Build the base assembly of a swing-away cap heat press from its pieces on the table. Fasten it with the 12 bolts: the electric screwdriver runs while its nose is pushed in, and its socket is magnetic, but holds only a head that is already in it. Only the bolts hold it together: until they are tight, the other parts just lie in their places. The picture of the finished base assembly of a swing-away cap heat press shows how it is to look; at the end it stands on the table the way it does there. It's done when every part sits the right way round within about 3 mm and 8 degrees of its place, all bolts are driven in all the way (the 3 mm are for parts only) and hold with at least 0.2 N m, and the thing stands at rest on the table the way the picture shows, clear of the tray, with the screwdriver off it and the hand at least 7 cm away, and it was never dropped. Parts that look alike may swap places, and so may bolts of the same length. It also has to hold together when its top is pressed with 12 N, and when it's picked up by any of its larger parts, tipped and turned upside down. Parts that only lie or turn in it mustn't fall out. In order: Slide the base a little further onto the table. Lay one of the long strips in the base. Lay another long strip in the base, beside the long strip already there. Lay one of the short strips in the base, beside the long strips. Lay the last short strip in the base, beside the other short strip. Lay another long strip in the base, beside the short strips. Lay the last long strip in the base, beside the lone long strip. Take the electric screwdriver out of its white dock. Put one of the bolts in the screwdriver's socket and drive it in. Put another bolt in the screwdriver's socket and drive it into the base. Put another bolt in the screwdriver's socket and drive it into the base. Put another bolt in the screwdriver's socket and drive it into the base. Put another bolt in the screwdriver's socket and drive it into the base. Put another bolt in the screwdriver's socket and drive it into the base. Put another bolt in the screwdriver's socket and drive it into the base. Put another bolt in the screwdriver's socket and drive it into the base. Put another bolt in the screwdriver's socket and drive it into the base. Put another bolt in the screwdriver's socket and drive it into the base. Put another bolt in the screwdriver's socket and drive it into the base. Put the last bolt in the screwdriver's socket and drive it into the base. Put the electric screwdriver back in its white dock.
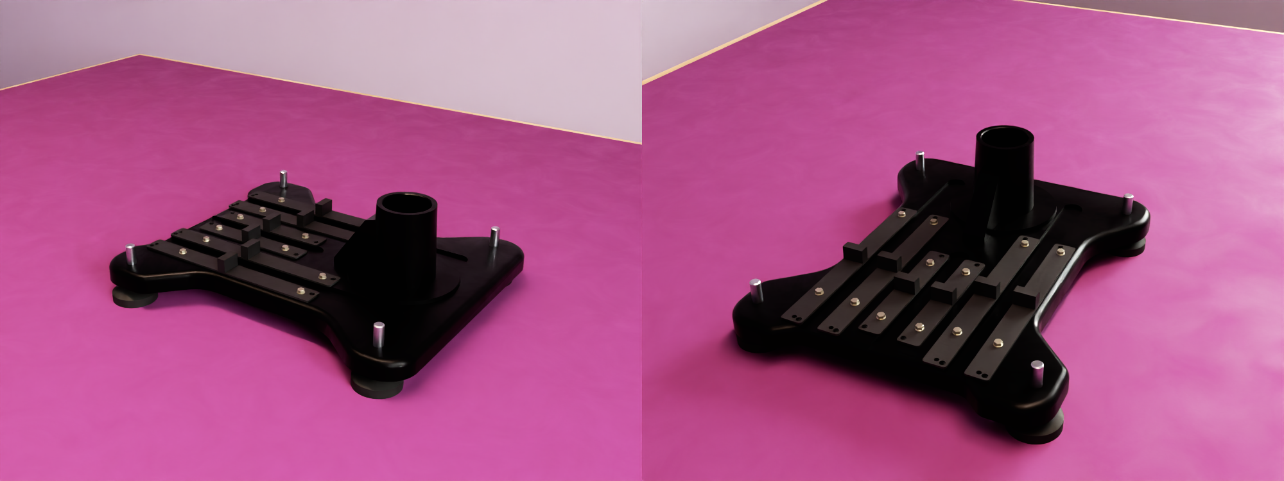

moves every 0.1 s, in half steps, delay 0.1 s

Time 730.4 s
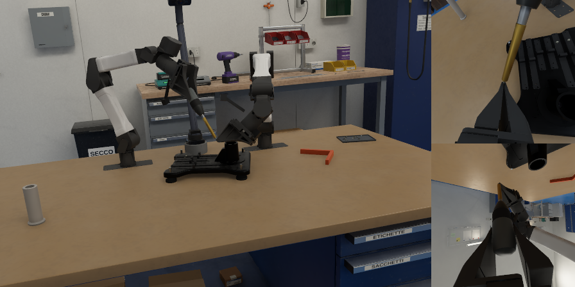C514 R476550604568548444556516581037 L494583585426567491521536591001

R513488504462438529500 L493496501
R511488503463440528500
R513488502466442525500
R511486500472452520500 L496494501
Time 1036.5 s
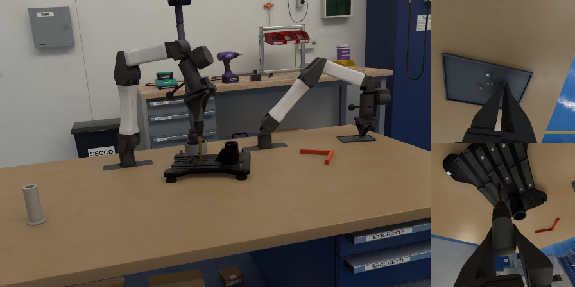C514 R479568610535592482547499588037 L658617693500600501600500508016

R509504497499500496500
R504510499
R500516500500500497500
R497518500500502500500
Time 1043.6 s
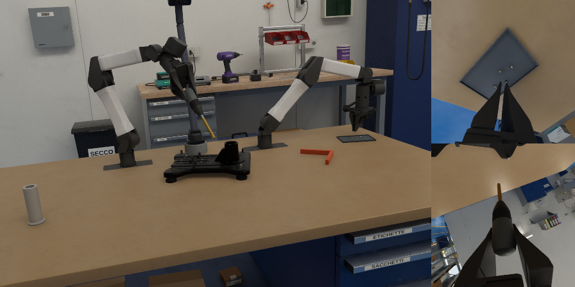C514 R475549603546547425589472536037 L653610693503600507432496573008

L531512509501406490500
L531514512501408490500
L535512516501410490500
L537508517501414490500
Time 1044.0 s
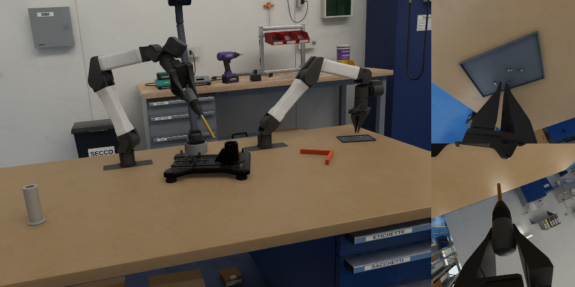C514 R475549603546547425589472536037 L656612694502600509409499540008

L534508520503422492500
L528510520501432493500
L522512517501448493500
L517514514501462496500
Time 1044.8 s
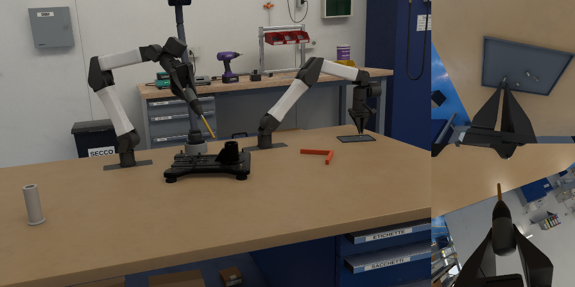C514 R475549603546547425589472536037 L661614697502599510400503496008

hold
hold
hold
hold
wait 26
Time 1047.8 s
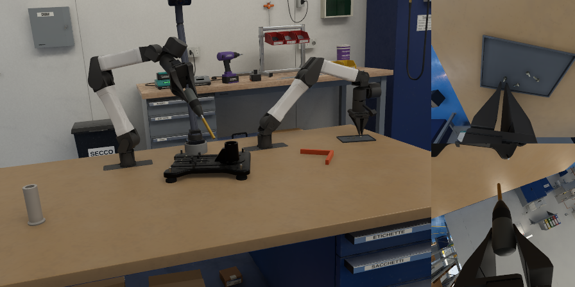C514 R475549603546548425589472536037 L661615697503599510400503496008

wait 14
L503504503
L504504504500498497500
L504506504
L506508506
L506508506
L507508504
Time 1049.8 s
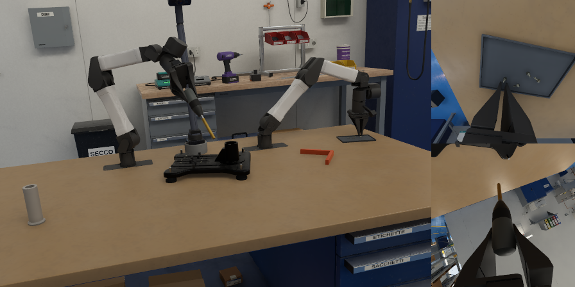C514 R475549603546548425589472536037 L661616698503599510400503495008

L503512503
L501512501
L499510501
hold
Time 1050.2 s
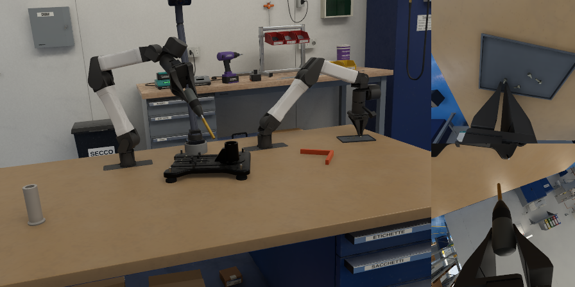C514 R475549603546548425589472536037 L661617698503599510400503495008

hold
hold
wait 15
L501502501500500500492
hold
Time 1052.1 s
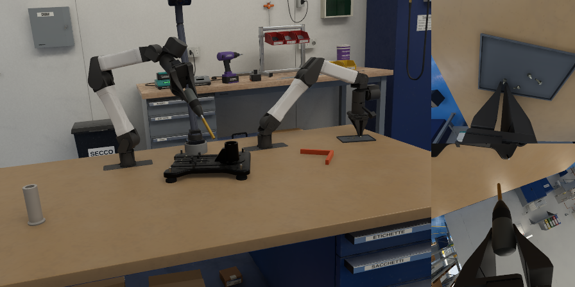C514 R475549603546548425589472536037 L660617698503599510400504495006

L507502501
hold
hold
hold
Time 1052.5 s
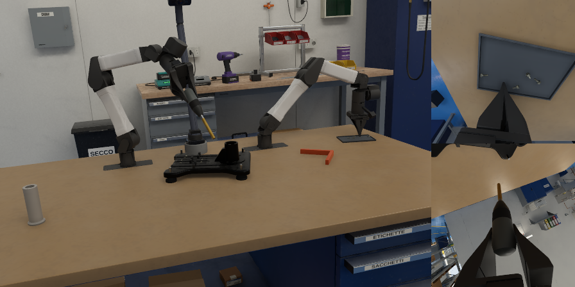C514 R475549603546548425589472536037 L660617698503600509400503495000

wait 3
L504502501501498499514
L504502501501498499509
hold
hold
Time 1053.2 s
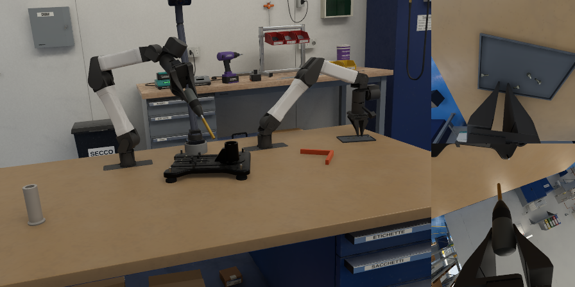C514 R475549603546548425589472536037 L661617698503599510400503496008

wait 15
L500496500500504500500
L490484496500516503500
L480472489499534504500
L470468484499556507500
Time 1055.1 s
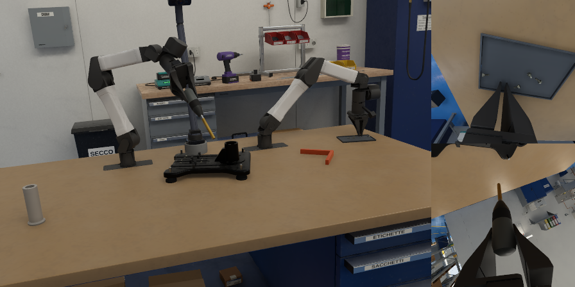C514 R475549603546548425589472536037 L661616697503599510400504499008

L462470481497574508500
L459474478497586508500
L456476478497590508503
L459476481497592508500
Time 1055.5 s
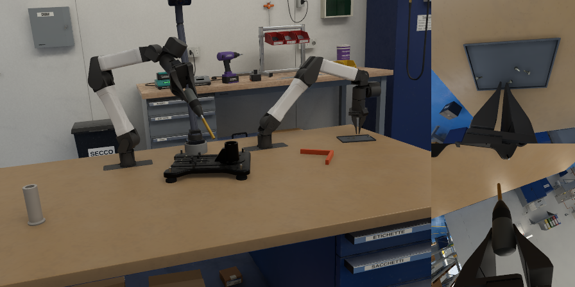C514 R475549603546548425589472536037 L656612695503600508405500531011

L459476484497592508500
L461478486496592507500
L465476487497592506500
L469476491496590504500
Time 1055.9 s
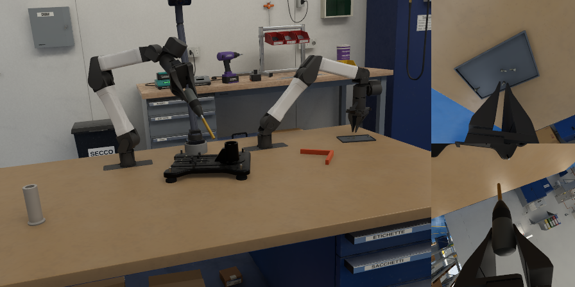C514 R475549603546548425589472536037 L651610693503600507425498566011

L475482494497590503500
L482490498499590501500
L486498500499590501500
L489506503500590500500
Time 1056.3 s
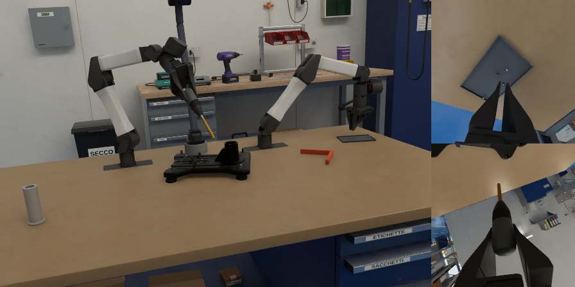C514 R475549603546548425589472536037 L648608692503600505460497592011

L490512504499590499500
L493512504499590499500
L497512506499590499500
L501512504499588499500
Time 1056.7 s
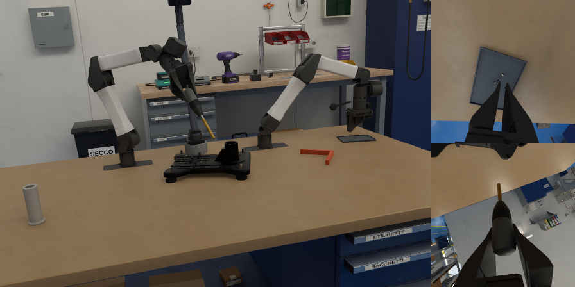C514 R475549603546548425589472536037 L646610692503600503493497600011

L504512504499584499500
L504512501499574499500
L506512500497562497500
L506514497497548497500
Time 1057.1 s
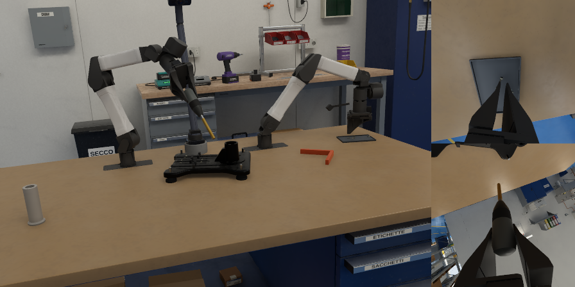C514 R475549603546548425589472536037 L645612692502600502528497596011

L506514497497534497500
L503514497499520499500
L501510496
hold
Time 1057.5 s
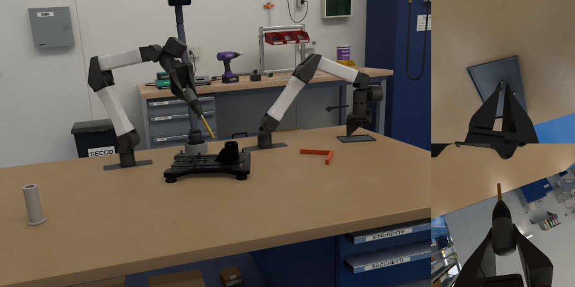C514 R475549603546548425589472536037 L644615692502600501540498592011

L503502497499502499500
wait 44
L506502497500502497500
L509504497
L511504497
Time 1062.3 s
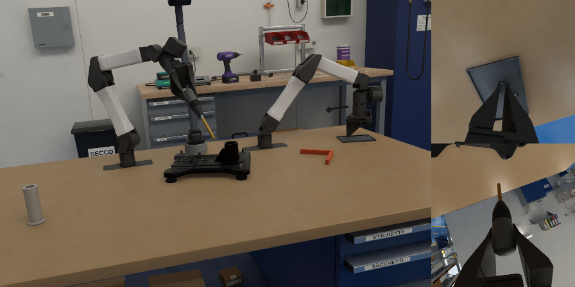C514 R475549603546548425589472536037 L645615692502600501540498592011

L511506497500502494500
L510510496
L506514497
L503516497500500497500
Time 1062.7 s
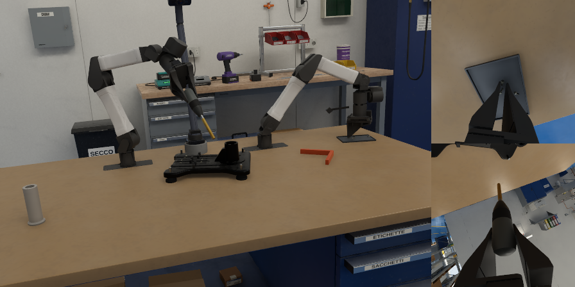C514 R475549603546548425589472536037 L645617692503600501540498591011

L501514499
hold
hold
hold
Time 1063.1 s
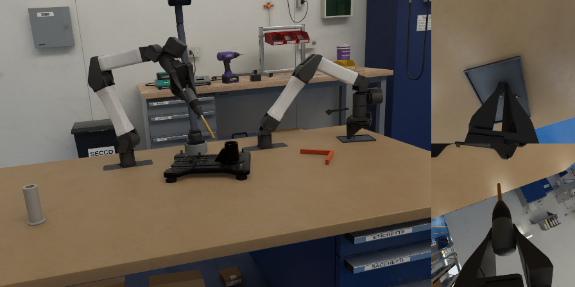C514 R475549603546548425589472536037 L645618692504600501540497591011

hold
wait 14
L504504499500500500489
hold
hold
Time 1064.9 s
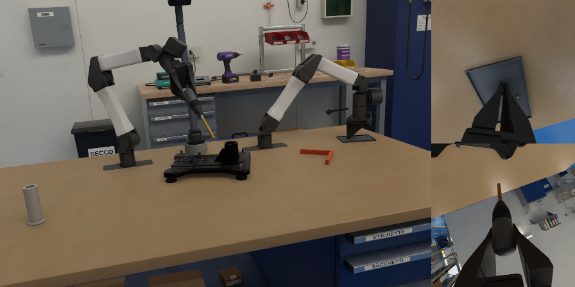C514 R475549603546548425589472536037 L645618691503600501540498592006

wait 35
L504502501
L503494503
L501486501
L500482492501498496500
L497482483503498494500
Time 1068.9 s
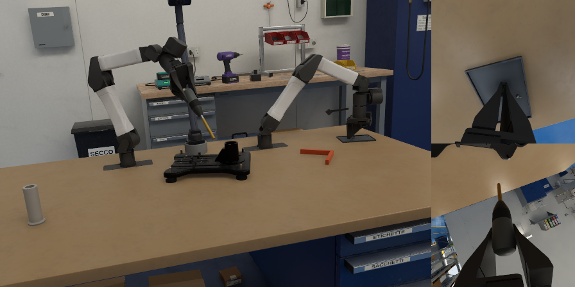C514 R475549603546548425589472536037 L645617691504600501540498591006

L495490477
L493504479
L493514487501498499500
L494516494501498501500
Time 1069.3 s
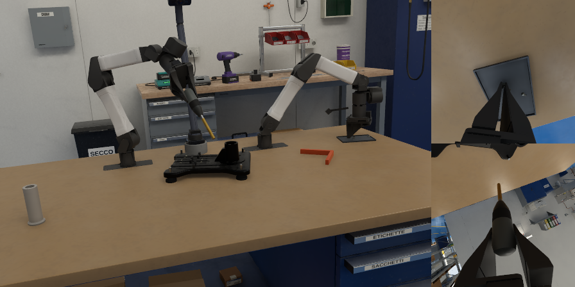C514 R475549603546548425589472536037 L643617688504600501541497591006

hold
hold
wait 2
L503504500501498499514
L503504500501498499506
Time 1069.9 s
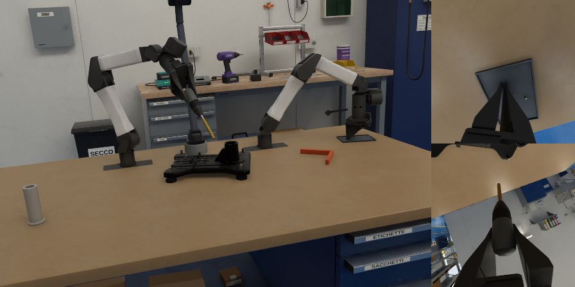C514 R475549603546548425589472536037 L643618688504600503541496591015

hold
hold
hold
hold
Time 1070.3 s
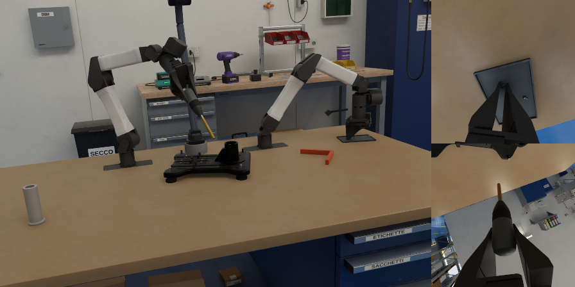C514 R475549603546548425589472536037 L643618688503600502540497591012

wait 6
L501498496499502499500
L503490494496506499500
L506482492493512496497
L513476487490518490500
L517476486487520487500
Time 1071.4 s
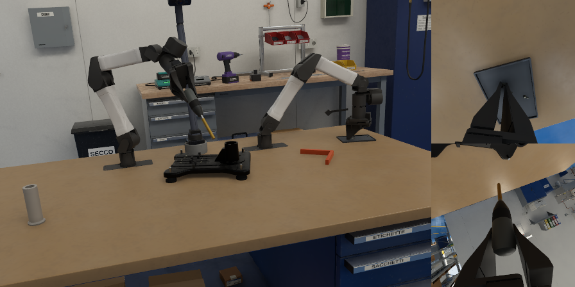C514 R475549603546548425589472536037 L643617687505600501543497590007

L517484489490520487500
L514496492
L507500496
L504500499
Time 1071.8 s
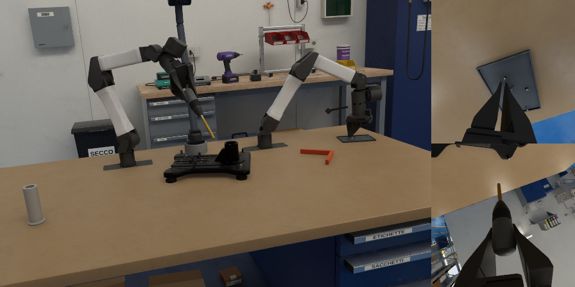C514 R475549603546548425589472536037 L645615686509600497549499587007

hold
L503498497497502497500
hold
hold
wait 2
